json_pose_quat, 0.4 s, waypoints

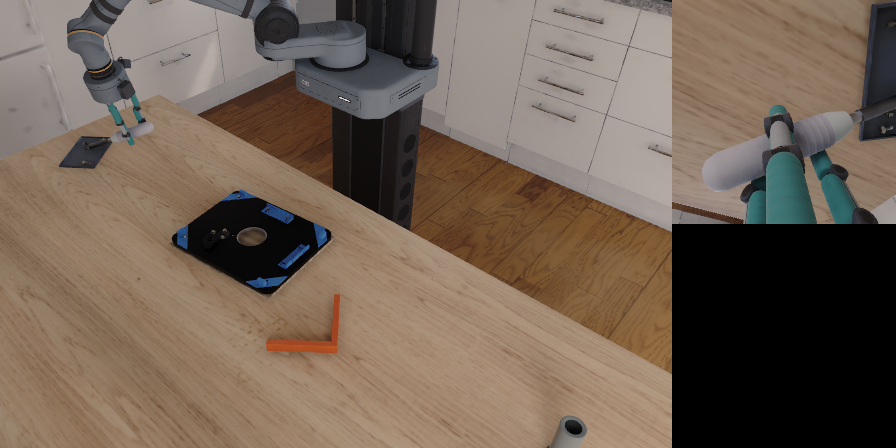R 471 -379 819, -21 -6 -98, 93 -33 -18, 45. Base. Camera 1132 963 1651, -57 -52 -64, -67 74 0
{"arm": {"position": [0.471, -0.379, 0.819], "rotation": [0.038, -0.808, -0.579, 0.104], "gripper": 0.045}, "base": [0.000, 0.000, 0.000]}

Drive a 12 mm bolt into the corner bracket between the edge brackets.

{"arm": {"position": [0.477, -0.386, 0.818], "rotation": [0.036, -0.808, -0.579, 0.103], "gripper": 0.030}, "base": [0.000, -0.001, -0.001]}
